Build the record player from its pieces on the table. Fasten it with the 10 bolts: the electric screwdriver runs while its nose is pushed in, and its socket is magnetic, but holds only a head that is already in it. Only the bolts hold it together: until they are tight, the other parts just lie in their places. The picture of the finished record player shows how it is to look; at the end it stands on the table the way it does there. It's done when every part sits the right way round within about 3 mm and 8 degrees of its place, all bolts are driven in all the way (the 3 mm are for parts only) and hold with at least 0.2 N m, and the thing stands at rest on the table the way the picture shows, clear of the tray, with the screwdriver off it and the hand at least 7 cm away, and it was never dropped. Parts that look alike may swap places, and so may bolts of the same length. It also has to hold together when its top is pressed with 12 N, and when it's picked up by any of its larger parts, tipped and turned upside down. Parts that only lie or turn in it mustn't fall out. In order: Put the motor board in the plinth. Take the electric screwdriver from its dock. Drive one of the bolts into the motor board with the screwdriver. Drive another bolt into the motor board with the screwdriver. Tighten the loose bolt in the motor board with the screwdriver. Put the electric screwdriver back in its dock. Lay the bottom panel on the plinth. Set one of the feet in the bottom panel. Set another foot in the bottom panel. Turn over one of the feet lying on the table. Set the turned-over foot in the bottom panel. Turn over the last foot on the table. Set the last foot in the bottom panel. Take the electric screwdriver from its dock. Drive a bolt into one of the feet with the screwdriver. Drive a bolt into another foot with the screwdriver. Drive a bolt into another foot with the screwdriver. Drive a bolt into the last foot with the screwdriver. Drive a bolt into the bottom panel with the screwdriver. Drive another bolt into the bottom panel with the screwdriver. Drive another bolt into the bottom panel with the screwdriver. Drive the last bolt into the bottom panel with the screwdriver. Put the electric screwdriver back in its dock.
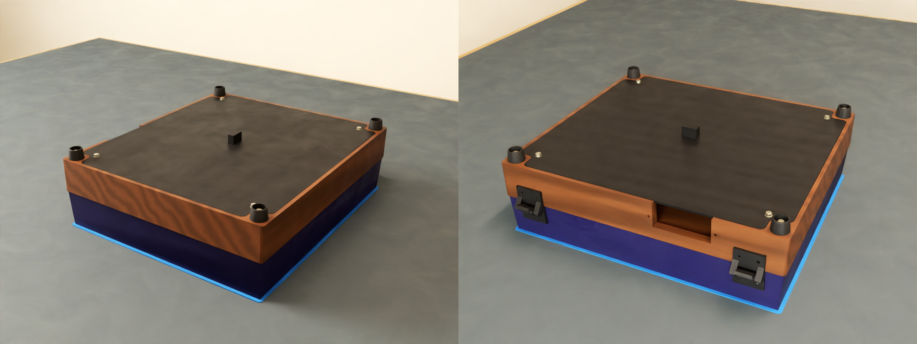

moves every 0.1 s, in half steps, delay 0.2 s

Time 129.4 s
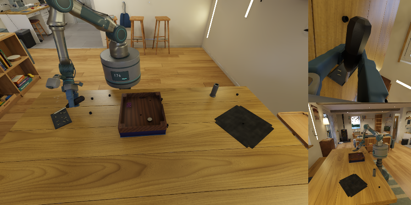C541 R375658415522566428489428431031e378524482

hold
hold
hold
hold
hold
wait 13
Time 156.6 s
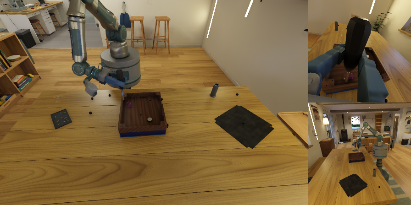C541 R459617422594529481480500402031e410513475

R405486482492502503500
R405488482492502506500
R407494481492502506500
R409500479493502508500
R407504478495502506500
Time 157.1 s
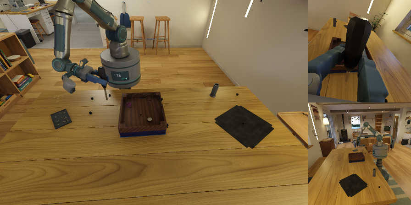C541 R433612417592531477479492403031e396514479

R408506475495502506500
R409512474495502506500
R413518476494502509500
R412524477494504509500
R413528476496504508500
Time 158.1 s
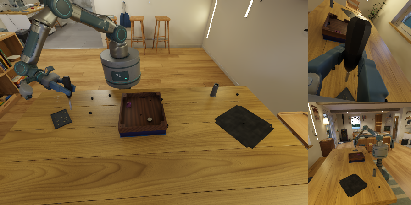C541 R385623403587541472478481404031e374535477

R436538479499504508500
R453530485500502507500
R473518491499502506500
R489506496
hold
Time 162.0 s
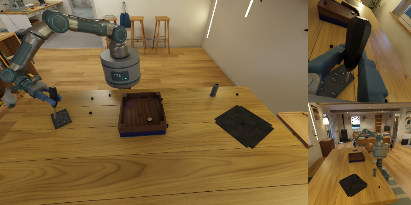C541 R368634397583547469476478405031e367548475

R500516510
R500522513500498500500
R501522512
R503518510
R502510506501500502500
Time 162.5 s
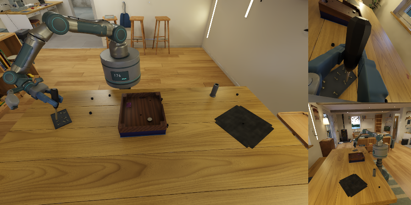C541 R368639399583547469477478405031e366551475

hold
R501498502
hold
R502496503
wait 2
R502496503
R502498503
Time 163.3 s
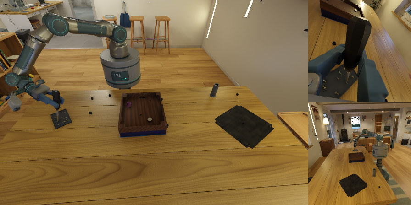C541 R368641400583547469477479405031e365552475

R502500503
hold
R502498503
R502498503
R504500502
R503500500
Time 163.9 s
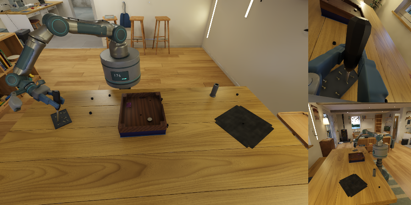C541 R368642400583547469477479405031e365552475

R501500502
R502496503
hold
hold
hold
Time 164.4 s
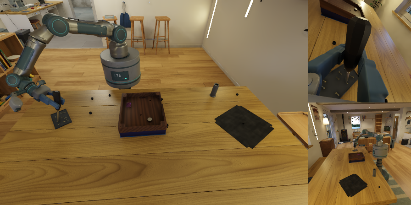C541 R368642400583547469477478405031e365553475

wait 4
R501496502
R501498504
R500498507500502500500
R500498510502506499500
R499496516502512499500
R499496518500514497500
R499496521500516497500
R495498519502518499500
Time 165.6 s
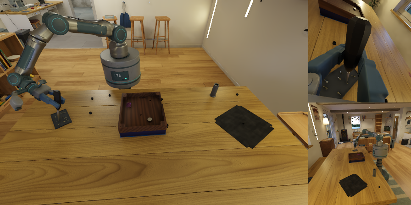C541 R368642401581547465472478407031e365548477

R492498519503520500500
R491496517502520499500
R487496515503520498500
R477496513504520495500
R469494509503520490500
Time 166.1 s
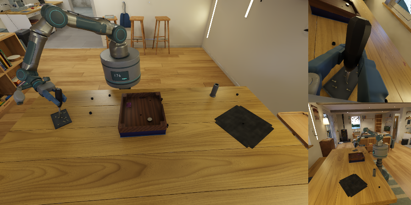C541 R366642405575547453458478412031e364542481

R462492506503520488500
R455494504504518482500
R451494502505518481500
R450494500503518480500
R456494501501516484500
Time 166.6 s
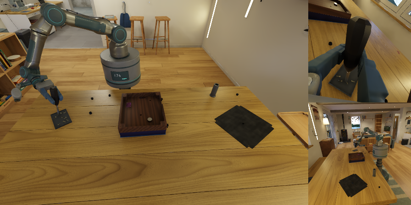C541 R356641407570541441440487421031e359544486

R462496504501512489500
R469496506502508493500
R479496506
R486496505499500498500
R490498503
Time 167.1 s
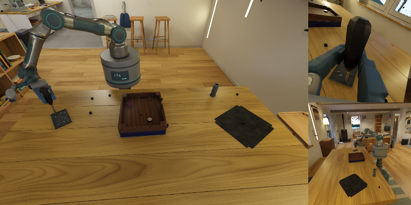C541 R346641407567534434431496428031e354549489

R491498502500500503500
R493498500
R494496499
hold
hold
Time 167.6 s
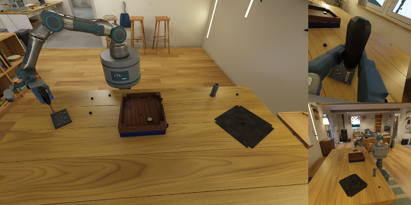C541 R343640407567532434431496428031e353551489

R500498503
hold
hold
hold
hold
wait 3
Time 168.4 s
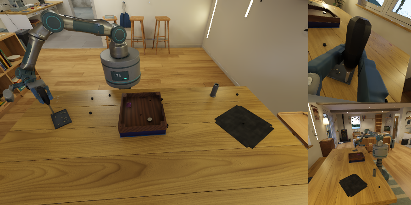C541 R343640407567532434431496428031e353551489

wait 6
R501496502
R504496502
R506494501
R506490501
R507484502500500503500
R510482507496500505500
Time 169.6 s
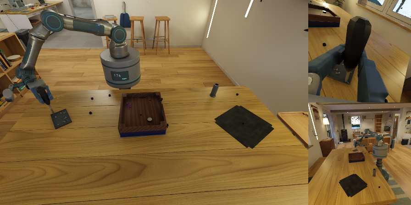C541 R343640407567534434431496428031e353551489

R515482513492500509500
R523478520485502517500
R531478527481502522500
R539480528479502529500
R542486526480502530500
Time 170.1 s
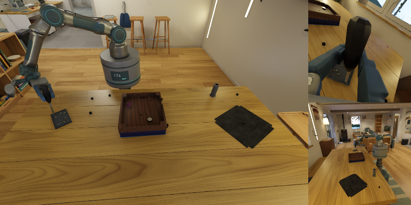C541 R348636410562534429431480430031e357540492

R544492522483502533500
R545500519484502535500
R546508518488500537500
R544516514491498537500
R543522513494498538500
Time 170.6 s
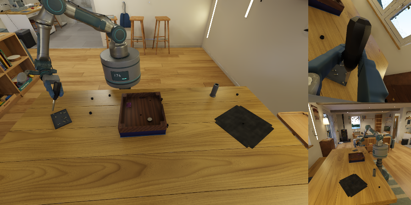C541 R357636414550539422439452437031e362529494

R541530511496496538500
R539536511501494537500
R534544509504492538500
R530550510504492538500
R527554509507490535500
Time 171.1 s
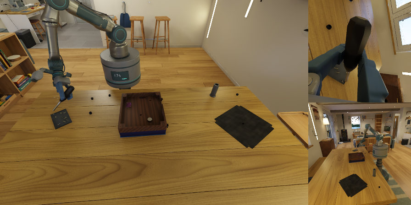C541 R368645417536552422464431437031e370523491

R524554512510488533500
R519550511509490528500
R514540509506492521500
R509526508504496512500
R505512504
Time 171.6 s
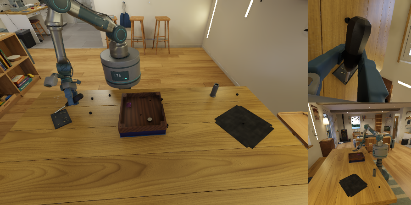C541 R373658419528564428487428431031e373525485

hold
hold
hold
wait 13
R497496502
R494496502
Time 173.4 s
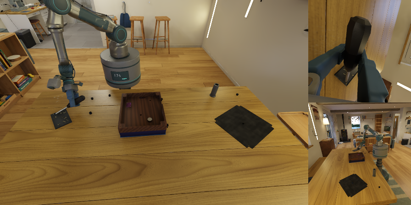C541 R374661419526566429491429431031e374527483

R490496500
R491496502
R490496500
R492496499
R493496498
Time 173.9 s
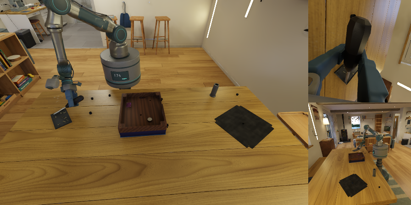C541 R371661419526566429491429430031e372527484

R494496499
R496496501
R497496500
hold
hold
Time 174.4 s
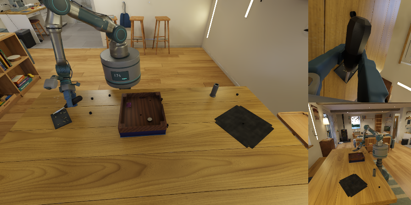C541 R370661418526566429491429430031e372528484

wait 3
R500498503507496502500
R501502504518490507500
R504504505529486511500
R504506505533486513500
R501506504533484513500
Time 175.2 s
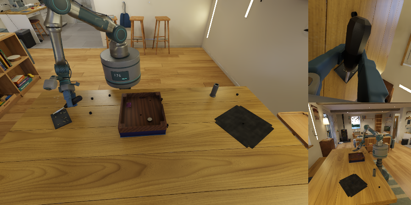C541 R370662418527572436496435425031e375525484

R500506507533484513500
R499506508531484514500
R499506508531484514500
R499504508531484514500
R499504508533484513500
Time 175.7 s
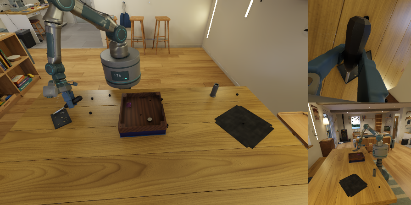C541 R370664420526588461512457410031e381523481

R499502508534484514500
R499502508534482514500
R497502510531482514500
R497502510531482514500
R497502510533482513500
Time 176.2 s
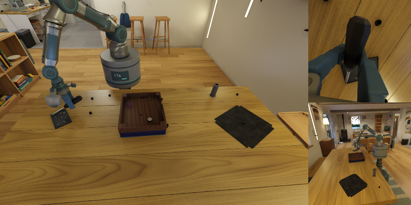C541 R370666422517598495529490405031e388526473

R499502511534482514500
R499500511533484513500
R499500511533484513500
R497498512533482513500
R497498512534482512500
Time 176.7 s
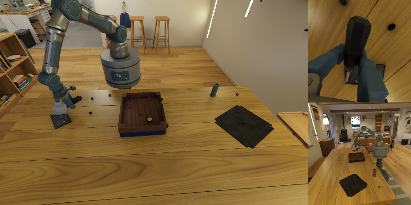C541 R369667424505597522541518410031e393532466

R497498512534484512500
R496498511534484512500
R497498510527486509500
hold
R501498504506496501500
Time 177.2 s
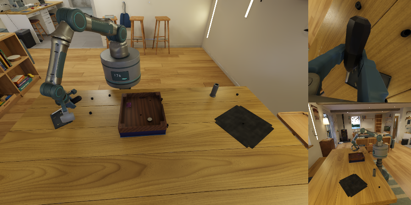C541 R368668426490587549549547426031e399544458

R500496503
hold
hold
hold
R498492501
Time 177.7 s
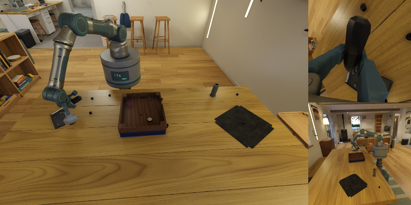C541 R368668427485583554550554432031e400547456

R498490501
R498490501499500498500
hold
R502492503
R505490504
R508488504
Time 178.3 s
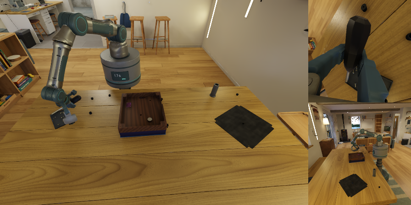C541 R368667427486583554551553432031e400546456

R510486510
R511486514
R511486517
R509490518
R505492514
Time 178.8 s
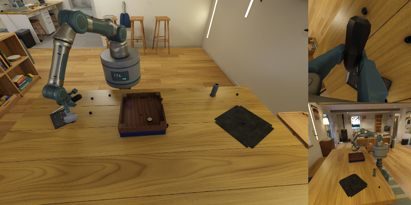C541 R369665429486583554550553432031e401542458

R503494508
hold
hold
hold
hold
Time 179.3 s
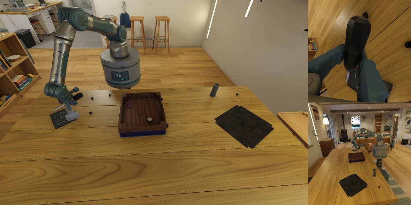C541 R370664431486583554550553432031e401541458

hold
hold
R501494502498500501500
hold
hold
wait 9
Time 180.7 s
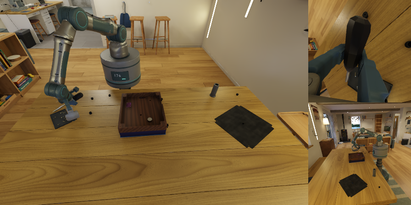C541 R370664431486583553550552431031e401541458

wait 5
R504492502
R507484500
R516470498500502497500
R532452496502506493500
R549436495503508490500
R568424493503510485500
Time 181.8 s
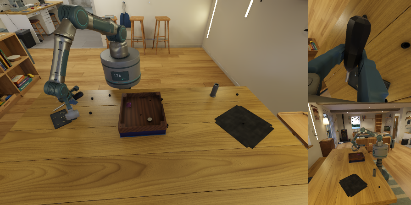C541 R373659430489583554550552431031e402538459

R581418491503512480500
R590418489503514478500
R594420488505514476500
R596424487505514476500
R596426487503514475500
